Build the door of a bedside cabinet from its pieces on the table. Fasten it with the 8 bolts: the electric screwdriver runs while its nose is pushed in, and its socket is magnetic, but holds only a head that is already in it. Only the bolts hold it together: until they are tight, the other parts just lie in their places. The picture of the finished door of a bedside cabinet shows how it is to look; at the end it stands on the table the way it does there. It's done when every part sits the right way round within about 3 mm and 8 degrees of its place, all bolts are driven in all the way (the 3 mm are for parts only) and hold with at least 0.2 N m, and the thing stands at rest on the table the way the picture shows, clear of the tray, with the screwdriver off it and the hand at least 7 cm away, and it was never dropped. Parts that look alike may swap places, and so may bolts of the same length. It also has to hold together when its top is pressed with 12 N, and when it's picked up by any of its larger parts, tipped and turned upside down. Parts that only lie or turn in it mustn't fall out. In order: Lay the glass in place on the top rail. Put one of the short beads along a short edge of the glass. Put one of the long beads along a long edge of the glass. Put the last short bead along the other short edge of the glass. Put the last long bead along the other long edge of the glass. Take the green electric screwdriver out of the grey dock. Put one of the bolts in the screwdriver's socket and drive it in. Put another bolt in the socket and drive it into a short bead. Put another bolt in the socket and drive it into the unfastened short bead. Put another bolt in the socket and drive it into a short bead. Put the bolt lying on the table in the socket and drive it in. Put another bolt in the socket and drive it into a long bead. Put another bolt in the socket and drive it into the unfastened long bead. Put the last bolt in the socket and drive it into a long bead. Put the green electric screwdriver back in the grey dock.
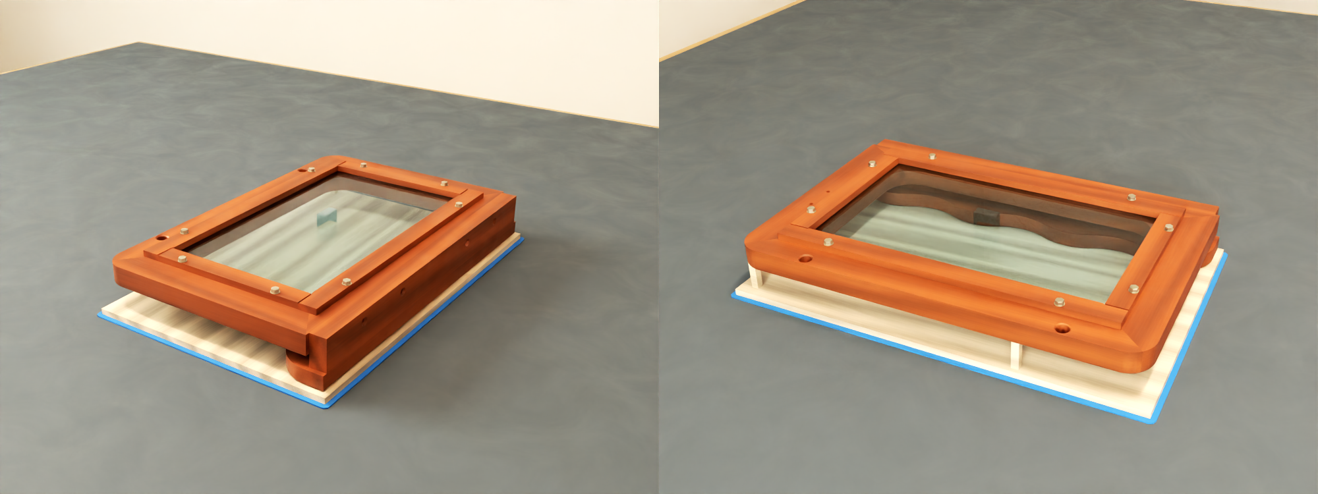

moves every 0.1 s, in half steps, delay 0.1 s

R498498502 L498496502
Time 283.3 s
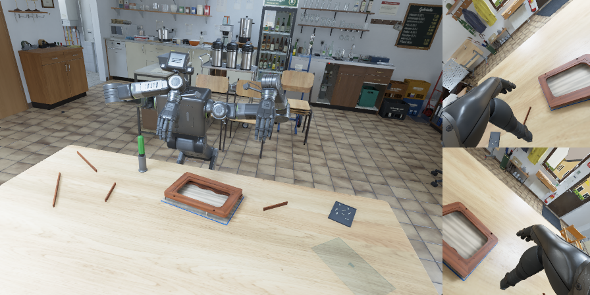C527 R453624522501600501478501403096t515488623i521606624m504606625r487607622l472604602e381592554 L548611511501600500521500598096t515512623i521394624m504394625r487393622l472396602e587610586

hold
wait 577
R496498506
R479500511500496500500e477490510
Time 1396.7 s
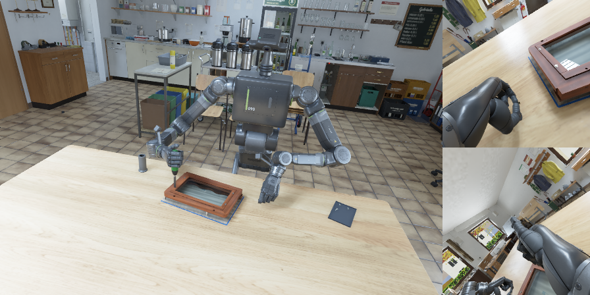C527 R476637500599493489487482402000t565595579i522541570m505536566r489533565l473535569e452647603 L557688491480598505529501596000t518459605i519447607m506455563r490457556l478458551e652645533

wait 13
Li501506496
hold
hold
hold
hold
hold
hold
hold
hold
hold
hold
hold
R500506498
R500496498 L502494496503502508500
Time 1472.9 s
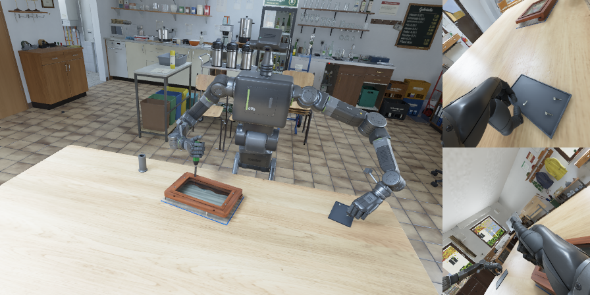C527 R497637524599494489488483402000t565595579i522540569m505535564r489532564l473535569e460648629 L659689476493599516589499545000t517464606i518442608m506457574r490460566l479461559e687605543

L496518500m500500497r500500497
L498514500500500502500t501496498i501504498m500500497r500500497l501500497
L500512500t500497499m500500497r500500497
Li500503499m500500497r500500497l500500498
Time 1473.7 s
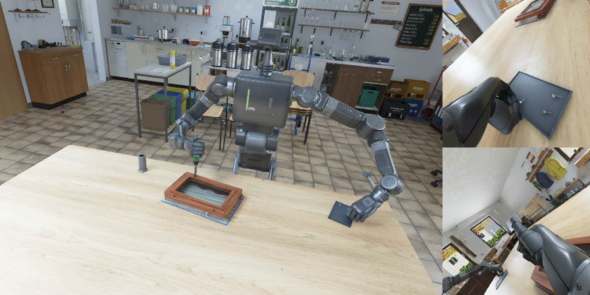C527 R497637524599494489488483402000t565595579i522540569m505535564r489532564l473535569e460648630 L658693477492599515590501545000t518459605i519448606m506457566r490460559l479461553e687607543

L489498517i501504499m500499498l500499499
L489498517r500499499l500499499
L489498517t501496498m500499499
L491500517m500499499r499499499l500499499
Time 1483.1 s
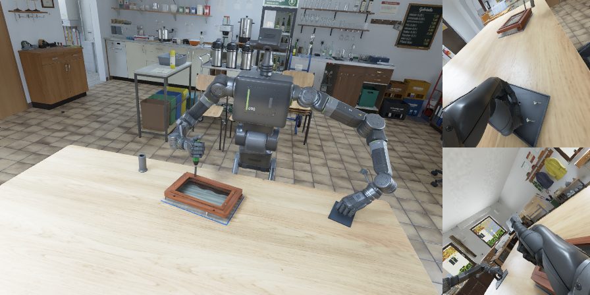C527 R497637524599494489488483402000t565595579i522539569m505535564r489532564l473535569e460648629 L654694487494598519597501526003t518466607i518440608m507457574r490460566l479461560e687608545

L498508498
L498506500
L498506500
Lt499499500i500501500
Li500502499r500500499
Lt500497499i501504498m500500498r500500498l500500498
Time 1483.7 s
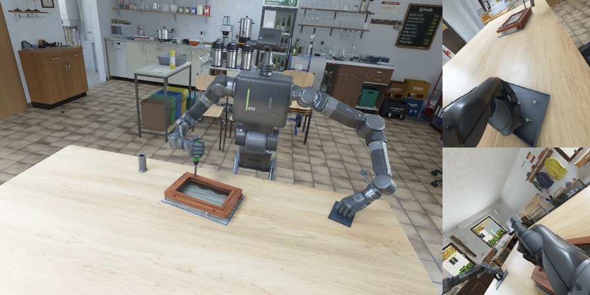C527 R497637524599493489488482402000t565595579i522539569m505535564r489532564l473535569e460648629 L653694487494598519597501526001t518465606i519441607m507457574r490460566l479461560e687608544

Lt500495498i501506497m500500497r500500497
Lm500500497r500500497l501500497
Li500503499m500500497r500500497
Lt500498500i500502500m500500497r500500497l501499497
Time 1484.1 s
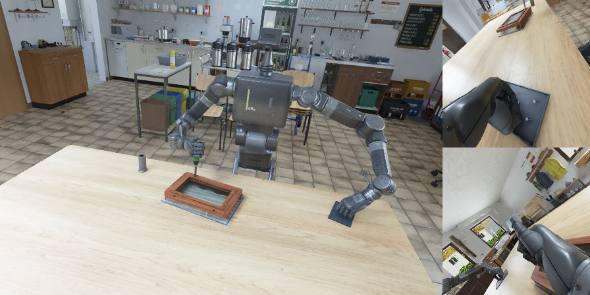C527 R497637524599494489488483402000t565595579i522539569m505535564r489532564l473535569e460648629 L654695487494598519597501526000t518460603i519446605m507457571r490460563l479461557e687608544

Lm500500497r500500497
Lt500498500i500503500m500500497r500500497l500500498
Lt500497499m500500497r500499497l500500498
Lm500500497l500500498
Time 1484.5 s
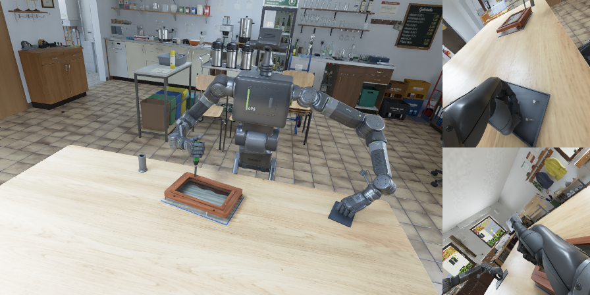C527 R497637524599494489488483402000t565595579i522539569m505535564r489532564l473535569e460648629 L654695487494598519597501526000t518460604i519447606m507456567r490460559l479460554e687608544

Lt500496499i501504499m500500497r500499498l500499498
Lr500499498l500499498
Lm500499498
Lr500499499l500499499
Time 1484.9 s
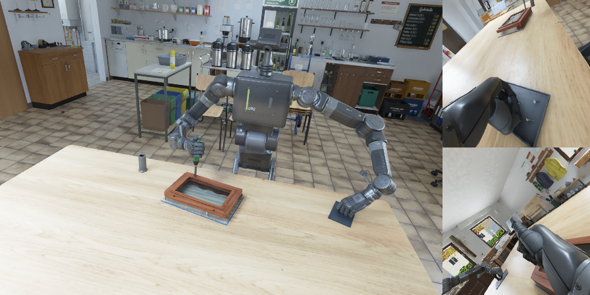C527 R497637524599494489488483402000t565595579i522539569m505535564r489532564l473535569e460648629 L654695486494598519597501526000t518460605i520447606m507456564r490458557l479459552e687608544

Lm500499499r499499499
L498502500
L498494500i500504498
L498484500
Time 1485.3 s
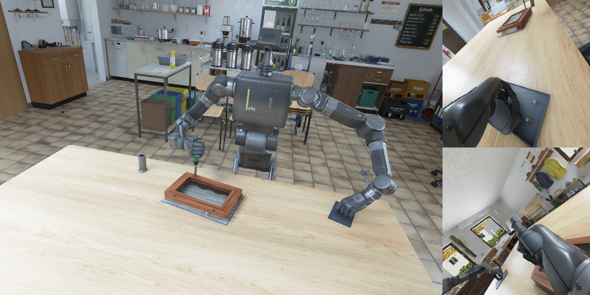C527 R497637524599494489488483402000t565595579i522539569m505535564r489532564l473535569e460648629 L654694487494598519597501526000t518460605i520447607m507455563r490458556l478458551e687608544

L498474500t500495498
L498468498i501505497
L496468498
L498472498
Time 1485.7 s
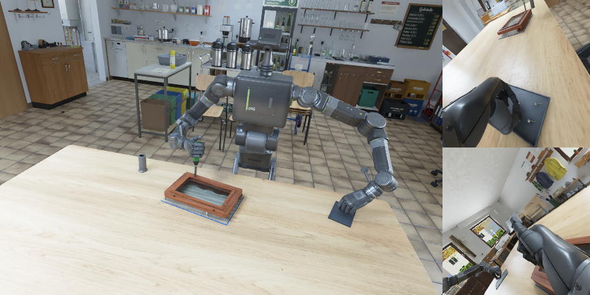C527 R497637524599494489488483402000t565595579i522539569m505535564r489532564l473535569e460648630 L653689487494598519597501526000t518460605i519447607m507455563r489458556l478458551e688605545

L498480500
hold
hold
L498500498
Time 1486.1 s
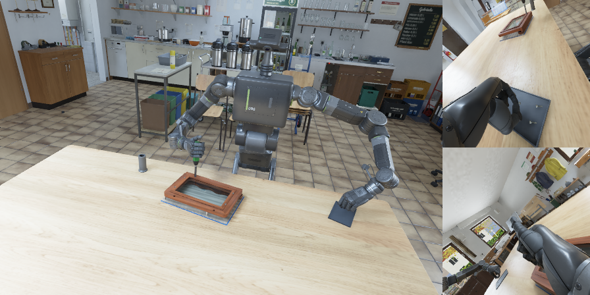C527 R497637524599494489488483402000t565595579i522539569m505535564r489532564l473535569e460648629 L654687487494598519597501526000t518460605i519447607m507455563r489458556l478458551e689603546

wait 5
Lt501496498
hold
hold
hold
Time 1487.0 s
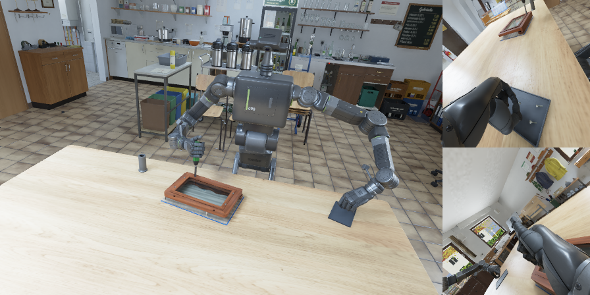C527 R497637524599494489488483402000t565595579i522539569m505535564r489532564l473535569e460648629 L654687487494598519597501526000t518460605i519447607m507455563r489458556l478458551e689603546

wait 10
Lt500496499
hold
hold
hold
Li501506496
hold
hold
hold
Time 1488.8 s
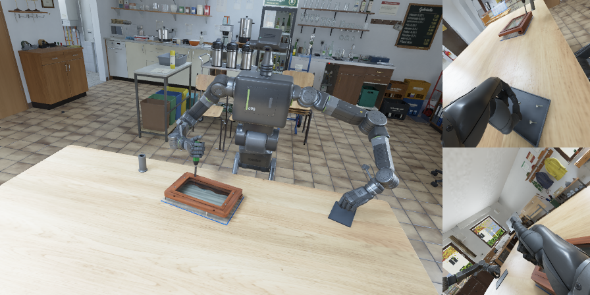C527 R497637524599494489488483402000t565595579i522539569m505535564r489532564l473535569e460648629 L654687487494598519597501526000t518460605i519447607m507455563r489458556l478458551e689603546

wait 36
R496502498 L486498497504496500500
R496492498e498498502 L470496496508492503500
R498474498500500496500 L446494494516488505500e491510485
R500458498500500498500 L426492495524484508500
R519450491494494498500 L410490494530480508500
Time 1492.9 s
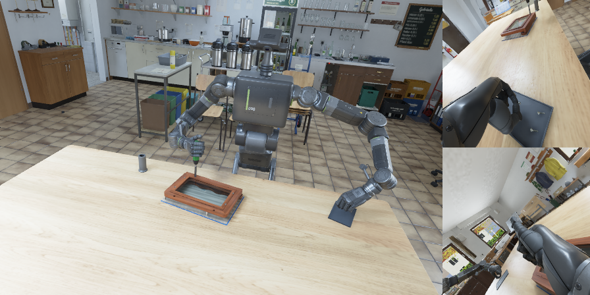C527 R497635524599493489488483402000t565595579i522539569m505535564r488532564l473535569e458646630 L647687486490596525595501531000t518460605i519447607m507455563r489458556l478458551e687605543

R547460481488488497500 L404490493531478510500
R574472471482480495500e509536434 L402488493531476512500
R590480468480476493500 L400486493531476516500i501506495
R595486466479474491500 L398486493531476516500
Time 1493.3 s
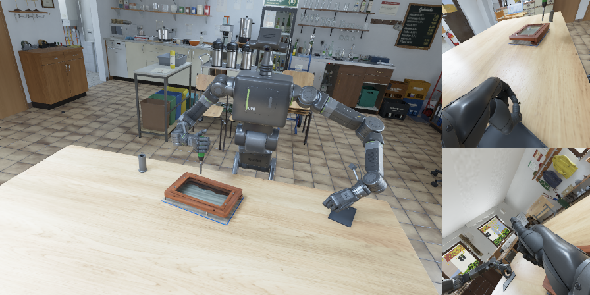C527 R507628521599490499497475403000t565595579i522539568m505535564r488532564l473535569e460651619 L628684486479588542589500545000t518460605i519447607m507455563r489458556l478458551e683612539

R595488466479476489500 L398486495529476518500
R595490466481476489500 L398488495529476518500e475528478
R593492466483474487500 L398490495529474520500
R591490466485474483500e562526408 L398490495527476520500
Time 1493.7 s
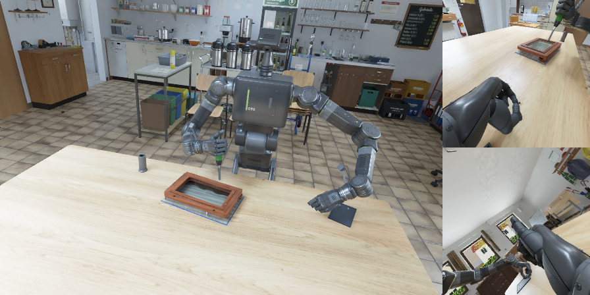C527 R526625515597482518510462408000t565595579i522539568m505535564r488532564l473535569e470660601 L608681486462575554581499559000t518460605i519447607m507455563r489458556l478458551e678618535

R591488466485476481500 L400488499527476522500
R588490468487478481500 L400488503524476524500
R582494472491478483500 L397490505524474524500
R570500477493482485500 L398492503522476524500
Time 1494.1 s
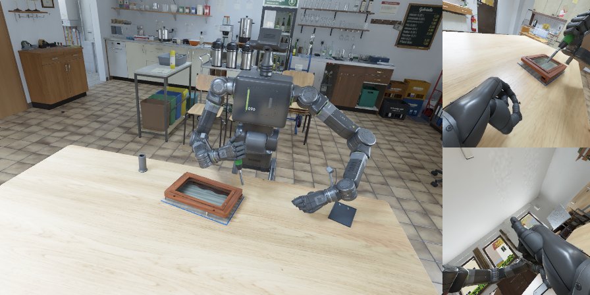C527 R545623509588471537520452415000t565595579i522539568m505535564r488532564l473535568e485663586 L586678486441556558569499572000t518460605i519447607m507455563r489458556l478458551e673625533

R557504482495486490500 L398490501522476526500e464544496
R541510487497490492500 L408490500520478525500
R527512492 L418492502516480523500t500497499
R516512495 L436494502513484517500
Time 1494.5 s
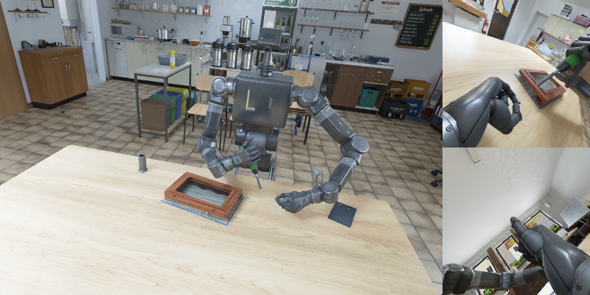C527 R554624506583467545524448418000t565595579i522539568m505535564r488532564l473535568e493664579 L569676485427539556560498580000t518460605i519447607m507455563r489458556l478458551e666634533

R510510499498500500500 L450494501509486513500
R504506498 L470494500505492508500
R502504498 L486498501
R500502500
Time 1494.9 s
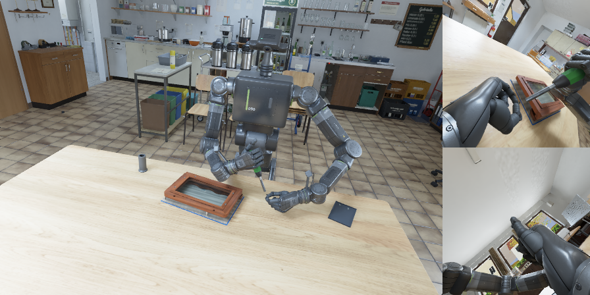C527 R556627505583466545524448418000t565595579i522539568m505535564r488532564l473535568e495664578 L560675485420529552554498584000t518460605i519447607m507455563r489458556l478458551e662638534

L498498502
hold
hold
hold
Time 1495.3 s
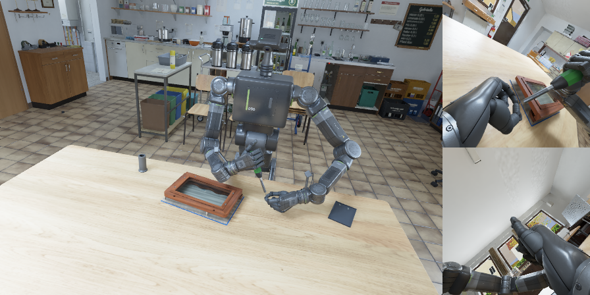C527 R556627505583466545524448418000t565595579i522539568m505535564r488532564l473535568e495664578 L560675485420529552554498584000t518460605i519447607m507455563r489458556l478458551e662638534

L500498500
hold
hold
hold
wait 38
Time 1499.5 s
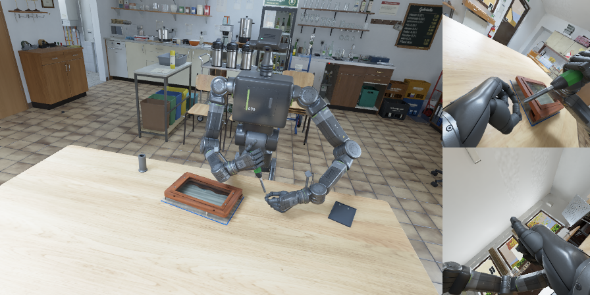C527 R556627505583466545524448418000t565595579i522539568m505535564r488532564l473535568e495664578 L560675485420529552554498584000t518460605i519447607m507455563r489458556l478458551e662638534

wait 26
Lt500497500
hold
hold
hold
hold
hold
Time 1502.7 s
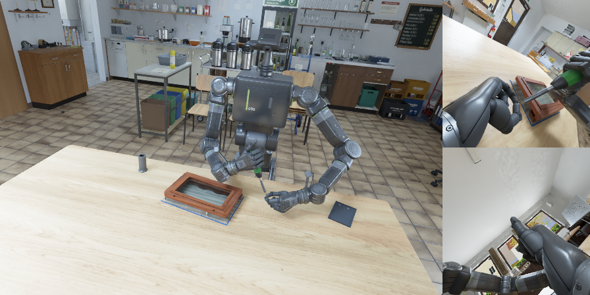C527 R556627505583466545524448418000t565595579i522539568m505535564r488532564l473535568e495664578 L560675485420529552554498584000t518460606i519447607m507455563r489458556l478458551e662638534

hold
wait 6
L496496504
L491492507502502498500i501507495
L491490507502504498500
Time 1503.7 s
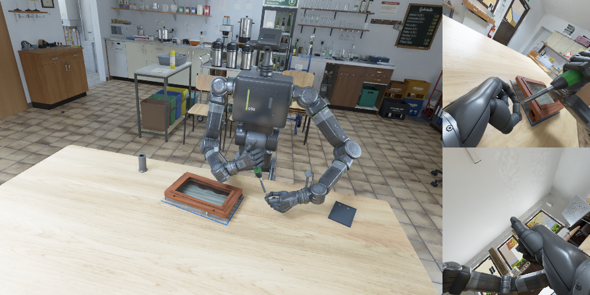C527 R556627505583466545524448418000t565595579i522539568m505535564r488532564l473535568e495664578 L560675485420529552554498584000t518459606i519447607m507455563r489458556l478458551e662638534

L494490506
L496494504t500497499
L496494502
L496494502502502498500
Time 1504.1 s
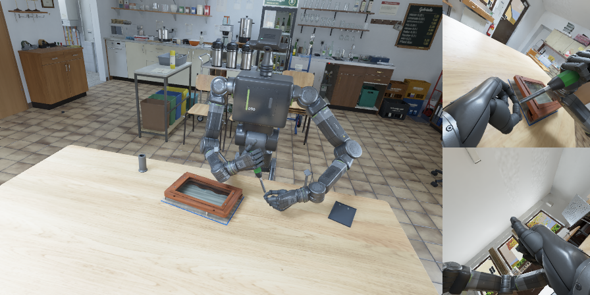C527 R556627505583466545524448418000t565595579i522539568m505535564r488532564l473535568e495664578 L559674486421529554555497583000t518460606i519447607m507455563r489458556l478458551e663637533

L498494504502506498500
L498496502502508498500
L496500502504510498500
Ri500501496 L496500500504510496500
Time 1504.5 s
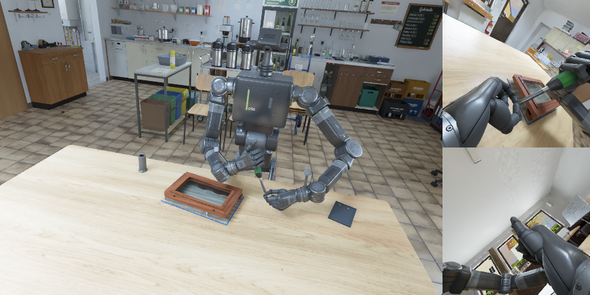C527 R556627505583466545524448418000t565595579i522539568m505535564r488532564l473535568e495664578 L559673487423529557558495581000t518460606i519447607m507455563r489458556l478458551e662636531

L496500498504510496500
L498498498504508496500
L500498498504508496500
L502496500504510498500t501495497i501504499
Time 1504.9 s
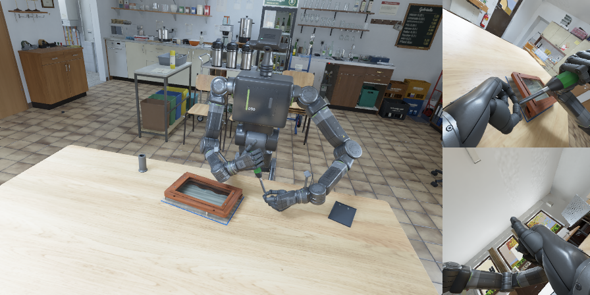C527 R556627505583467545524448418000t565595579i522539568m505535564r488532563l473534568e495664578 L559673486427529562563491577000t518460606i519449606m507455563r489458556l478458551e660635528

L500496502504510498500t501494497
L498498504504510498500
L496498504504508496500t500494497i500504498
Rr500503495 L496498504502508496500
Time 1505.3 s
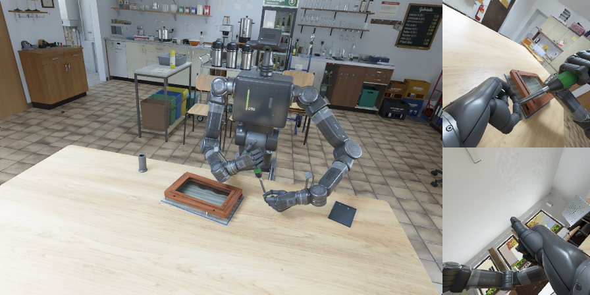C527 R556627505583467545524448418000t565595579i522539568m505535564r488532563l473534568e495664578 L559673487432528568568488573000t518459606i520449607m507455563r489458556l478458551e658635526

L496496504
L496496502500502500500
hold
L498500502
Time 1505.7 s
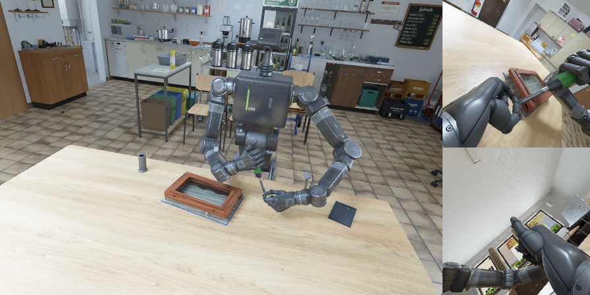C527 R556627505583467545524448418000t565595579i522539568m505535564r489532563l473534568e495664578 L559673487434528570569487571000t518459606i519449607m507455563r489458556l478458551e657634525

L500502502
L500504500
L502504500
L502504500
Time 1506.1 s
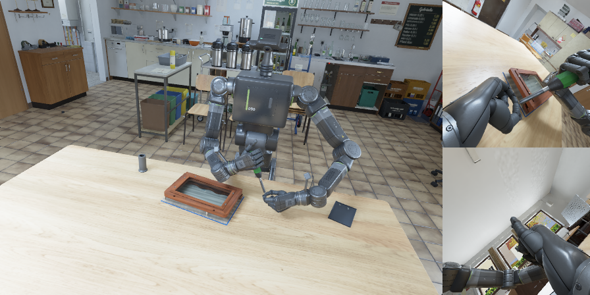C527 R556627505583467545524448418000t565595579i522539568m505535564r489532563l473534568e495664578 L559674487434528570569487571000t518459606i519449607m507455563r489458556l478458551e657635525

hold
L498500502
hold
Lr500499500
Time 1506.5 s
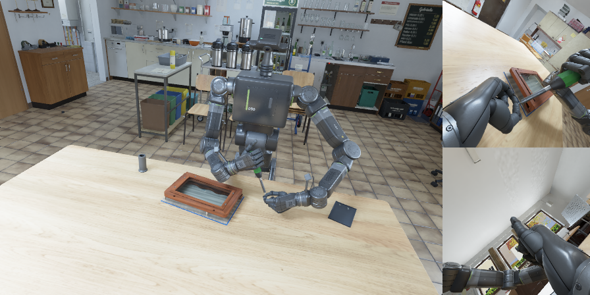C527 R556627505583467545524448418000t565595579i522539568m505535564r489532563l473534568e495664578 L560674486434528570569487571000t518459606i519449607m507455563r489458556l478458551e657635525

Lt500497498i500503499m500500501
Lt501496498m500500502r500500501l500501501
Li501504498
Lt501494497m500500501
Li501505498m500500499l501499500
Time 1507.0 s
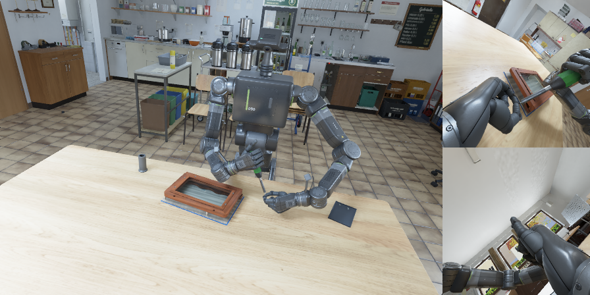C527 R556627505583467545524448418000t565595579i522539568m505535564r489532563l473534568e495664578 L560674486434528570569487571000t518459606i520449607m507455565r490458557l478459552e657635525

Lt500495497i500504498r500500499
Lt500496498i500503499m499500500r500500501l501500500
Li501503498m500500502l500501501
Lt501495497i501504498
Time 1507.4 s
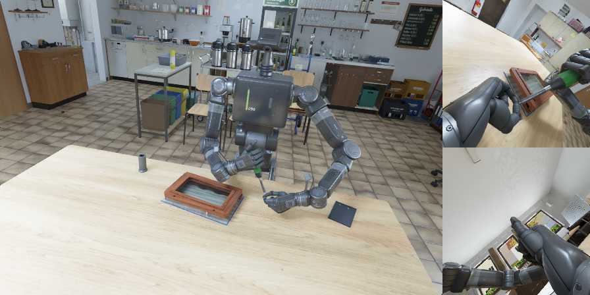C527 R556627505583467545524448418000t565595579i522539568m505535564r489532563l473534568e495664578 L560674486434528570569487571000t518459606i519449607m506455564r490458558l478459552e657635525

Lt501494497m500500501
Li501505497m500500499r500500499l500499499
Lt500496498i500503498
Lm500501500r500501500l501500500
Lm500500501r500500501l501501501
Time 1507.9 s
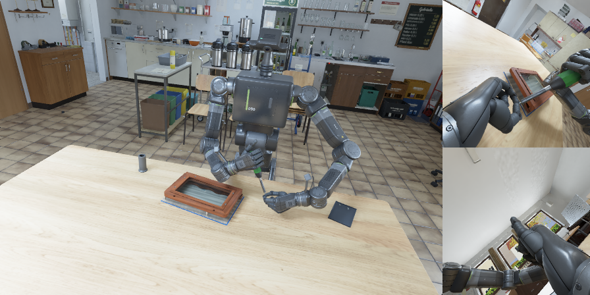C527 R556627505583467545524448418000t565595579i522539568m505535564r489532563l473534568e495664578 L560674486434528570569487571000t517459606i519449607m507456565r490458558l478459552e657635525

Lm500500502
Lt501495497i501504498m500500501
Lt501494497i501505498m500500499r500500499
Li501505497l500499499
Lt500496498i500503498
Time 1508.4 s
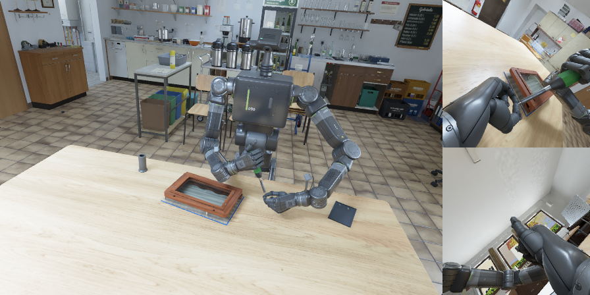C527 R556627505583467545524448418000t565595579i522539568m505535564r489532563l473534568e495664578 L560674486434528570569487571000t517459606i519449607m507456565r490458558l478459553e657635525

Lm500500501l501500500
Lt501495497i501504498m500500501r500500501l501500501
Lt501494497r500499500
Li501505497m500500499l500500499
Lt500496498i500503498l500500499
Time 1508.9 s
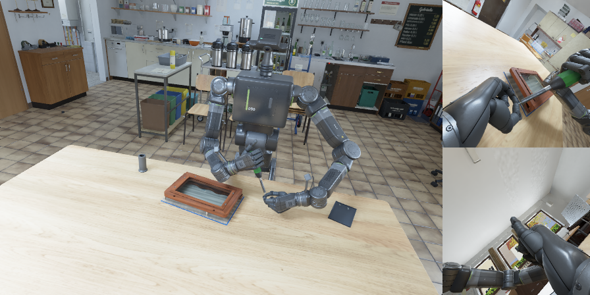C527 R556627505583467545524448418000t565595579i522539568m505535564r489532563l473534568e495664578 L560674486434528570569487571000t517459606i519449607m507456565r490457558l479459552e657635525

Lm500500501r500501501l500500501
Lt501496498i501504498
Lt501495497m500500501
Lt501496498
hold
Lm500500501
hold
Ll500501500
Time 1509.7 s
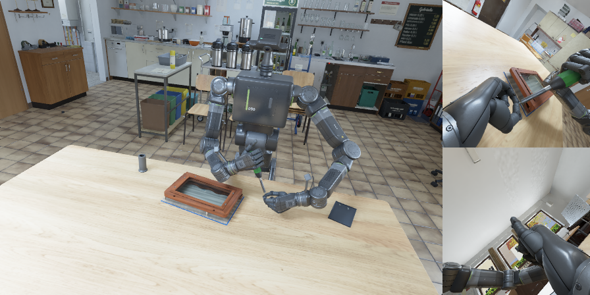C527 R556627505583467545524448418000t565595579i522539568m505535564r489532563l473534568e495664578 L560674486434528570569487571000t518459606i520449607m507456567r490458559l478460554e657635525

Lr500500501
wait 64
Lt500497498i500502499m500500501l501500501
Lt500502499i499497500m500501503r500500502l501500502
Lt500507500i499492500m500500506r500499503l500500502
Lt500508501i499490501m500500502r500499504l501502503
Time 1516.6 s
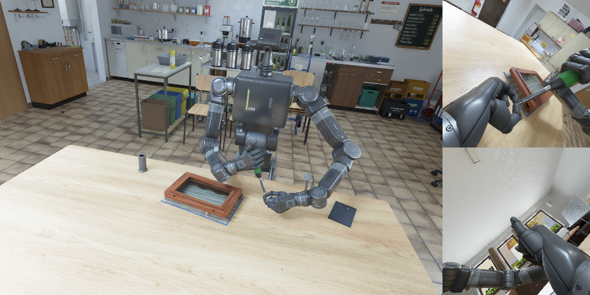C527 R556627505583467545524448418000t565595579i522539568m505535564r489532563l473534568e495664578 L560674486434528570569487571000t517461606i519446607m507457570r490458561l479460555e657635525

Lt500506501m500500502r500500502l500502503
Lt500503500m499500502r500500502
Lm499500503r500501501
Ll500499501
